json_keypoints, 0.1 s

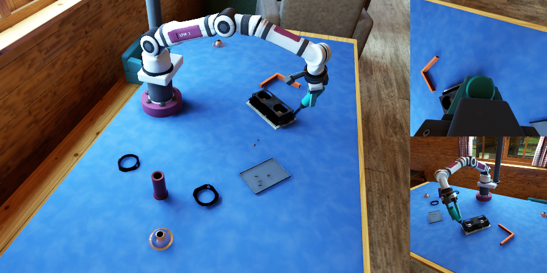R 580 33 151, 12 40 -91, 33 -88 -34, 34. Camera 486 -901 814, -22 67 -71, 95 31 0
{"arm": {"points": [565.7, -14.3, 260.5, 571.5, 57.0, 160.5, 588.9, 9.9, 142.2]}}

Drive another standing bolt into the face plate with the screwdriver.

{"arm": {"points": [565.9, -14.6, 262.2, 579.0, 41.9, 156.7, 585.5, 24.3, 150.0]}}
